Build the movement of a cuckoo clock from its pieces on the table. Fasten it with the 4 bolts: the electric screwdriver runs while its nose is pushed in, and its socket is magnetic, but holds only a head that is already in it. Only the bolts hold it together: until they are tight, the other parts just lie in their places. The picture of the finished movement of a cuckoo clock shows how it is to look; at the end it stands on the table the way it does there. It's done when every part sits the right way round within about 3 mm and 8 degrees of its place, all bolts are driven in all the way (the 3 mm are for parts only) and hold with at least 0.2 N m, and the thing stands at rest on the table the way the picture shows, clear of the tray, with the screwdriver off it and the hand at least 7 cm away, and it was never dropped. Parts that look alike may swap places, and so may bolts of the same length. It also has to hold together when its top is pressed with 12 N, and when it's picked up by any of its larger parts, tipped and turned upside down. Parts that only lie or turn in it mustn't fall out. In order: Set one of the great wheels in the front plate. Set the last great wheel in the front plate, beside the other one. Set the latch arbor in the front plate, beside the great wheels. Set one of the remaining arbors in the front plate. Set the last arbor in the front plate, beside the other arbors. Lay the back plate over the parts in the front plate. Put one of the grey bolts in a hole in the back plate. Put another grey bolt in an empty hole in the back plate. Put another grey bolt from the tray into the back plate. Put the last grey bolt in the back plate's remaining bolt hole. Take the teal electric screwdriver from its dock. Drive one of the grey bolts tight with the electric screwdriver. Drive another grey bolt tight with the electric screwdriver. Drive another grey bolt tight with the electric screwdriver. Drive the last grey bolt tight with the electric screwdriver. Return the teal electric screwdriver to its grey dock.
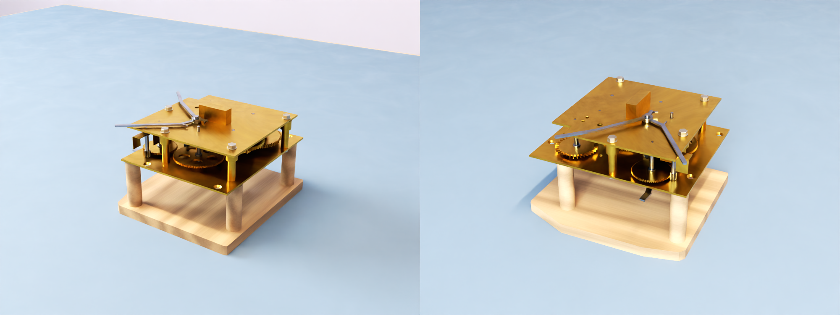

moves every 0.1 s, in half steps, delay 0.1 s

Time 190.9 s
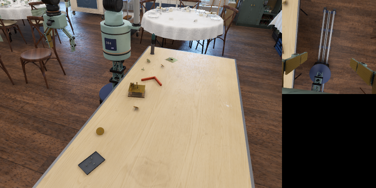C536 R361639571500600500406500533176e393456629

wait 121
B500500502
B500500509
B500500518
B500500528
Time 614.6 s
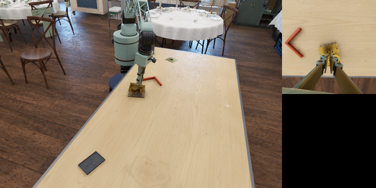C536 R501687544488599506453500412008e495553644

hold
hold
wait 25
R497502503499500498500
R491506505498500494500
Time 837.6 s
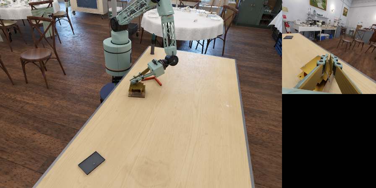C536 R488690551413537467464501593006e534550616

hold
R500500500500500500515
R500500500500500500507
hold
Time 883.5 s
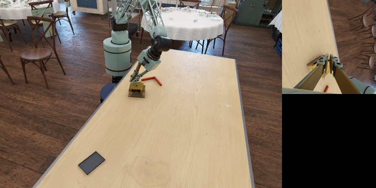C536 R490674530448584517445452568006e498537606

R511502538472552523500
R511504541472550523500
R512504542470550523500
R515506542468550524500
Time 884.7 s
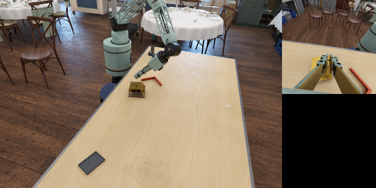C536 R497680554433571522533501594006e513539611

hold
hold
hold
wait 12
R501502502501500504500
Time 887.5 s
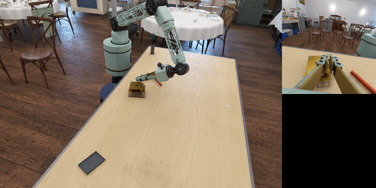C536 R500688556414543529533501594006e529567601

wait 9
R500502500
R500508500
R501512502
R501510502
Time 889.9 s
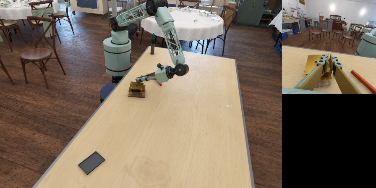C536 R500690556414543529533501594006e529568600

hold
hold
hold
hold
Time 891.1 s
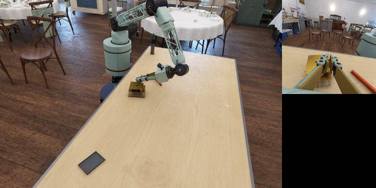C536 R500689556414543529533501594006e529568600

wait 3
R500504500
R500506500
hold
hold
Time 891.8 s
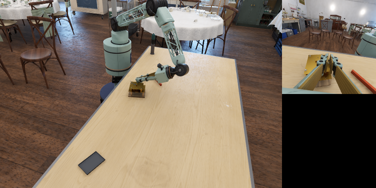C536 R500690556414542530533501594006e529569600

hold
hold
hold
hold
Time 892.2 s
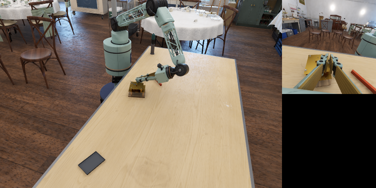C536 R500690556414542529533501594006e529569600

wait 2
R496504501
R491504502
R491504502
hold
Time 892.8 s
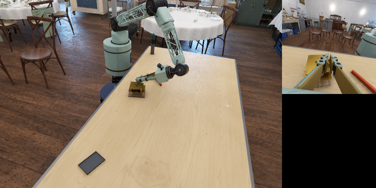C536 R499690556414543529533501594006e529568600

hold
hold
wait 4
R503500500
R508498501
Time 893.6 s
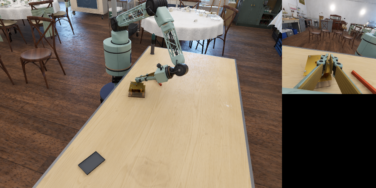C536 R499690556414543530533501594006e528568600

R508496501
hold
hold
hold
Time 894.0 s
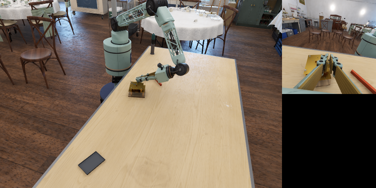C536 R500689556414543529533501594006e529568601

hold
hold
R500504500
R500506500
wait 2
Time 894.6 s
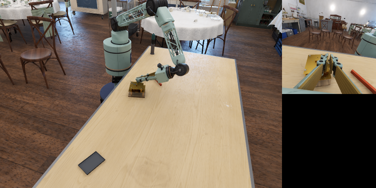C536 R500690556414542530533501594006e529569600

hold
hold
hold
hold
hold
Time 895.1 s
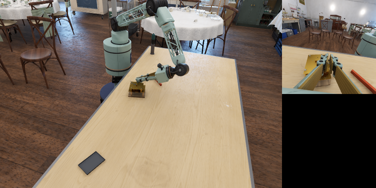C536 R500690556414542529533501594006e529569600

hold
R496504501
R491504502
R490504503
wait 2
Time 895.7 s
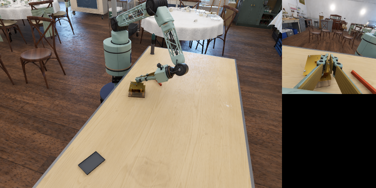C536 R499690556414543529533501594006e529568600

hold
hold
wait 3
R500502497
R503500495
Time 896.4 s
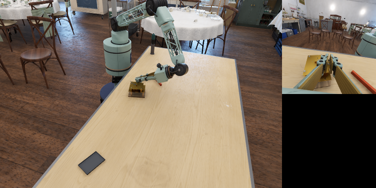C536 R499690556414543529533501594006e529568600

R506496492
hold
hold
hold
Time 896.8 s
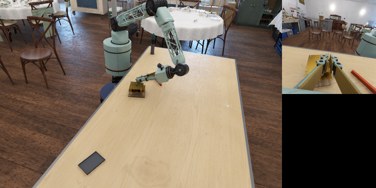C536 R500689555415543530533501594006e529568600

hold
hold
R500502500
R500504500
R500504500
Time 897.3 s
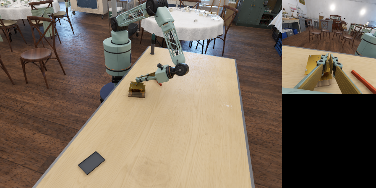C536 R500689555414543529533501594006e529569600

hold
R500502500
hold
hold
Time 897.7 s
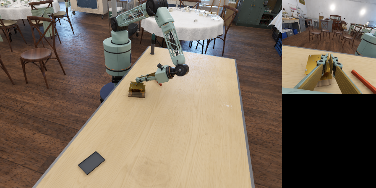C536 R500690555414543529533501594006e529569600

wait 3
R498502501
R494504502
R490504503
hold
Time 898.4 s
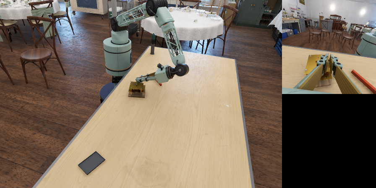C536 R500690555414543529533501594006e529568600

R494504502
hold
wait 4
R498504501
R504500502
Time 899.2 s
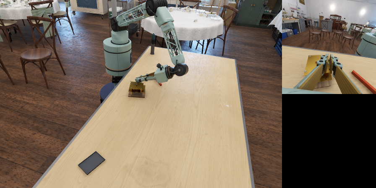C536 R499690556414543529533501594006e528568600

R511498504
R511496504
hold
hold
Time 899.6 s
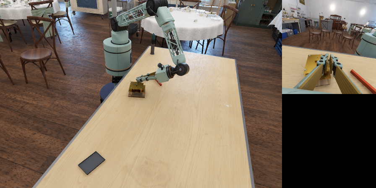C536 R501689556414543529533501594006e529568601

hold
hold
hold
R500504500
R500506500
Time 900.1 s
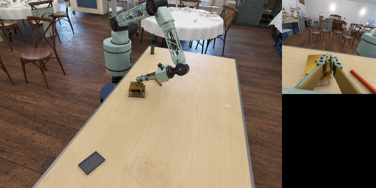C536 R501689556415543529533501594006e529568601

hold
hold
hold
hold
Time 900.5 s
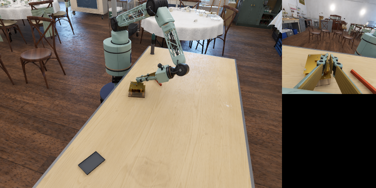C536 R501690556414542529533501594006e529569600

hold
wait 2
R498502501
R494502502
R490504503
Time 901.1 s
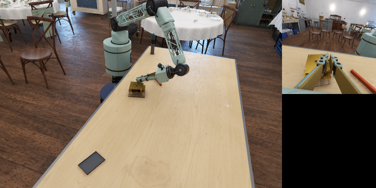C536 R501690556414543529533501594006e529568601

R490504503
hold
R494504502
hold
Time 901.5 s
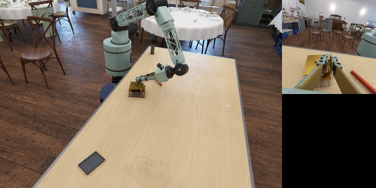C536 R500690557414543529533501594006e529568601

hold
hold
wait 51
R497500500
R497498500
